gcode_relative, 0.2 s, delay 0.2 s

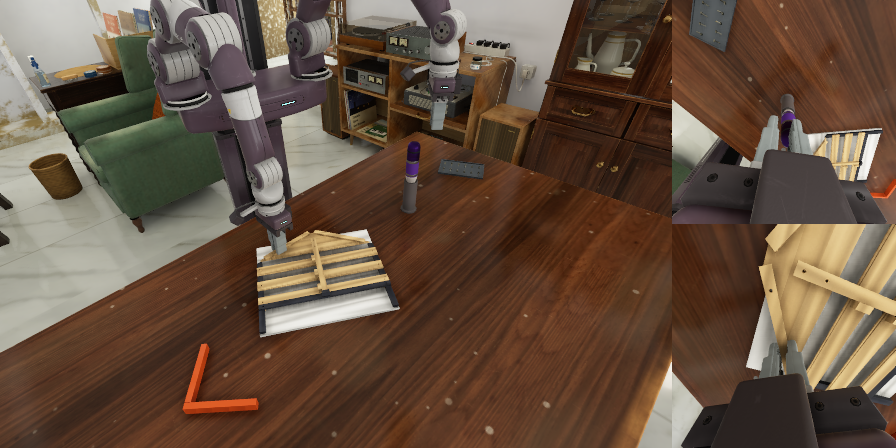R 429 -107 797, 1 -2 -100, 97 24 0, 11. L 448 367 1027, 1 0 -100, 84 -55 1, 18. Base. Camera 1127 -267 1423, -70 33 -63, 47 88 -5

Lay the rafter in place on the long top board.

T1 G91 G1 X0.4 Y0.1 Z-0.3 A0.0 B0.0 C0.0 S26.2
T2 G91 G1 X0.4 Y0.0 Z-0.2
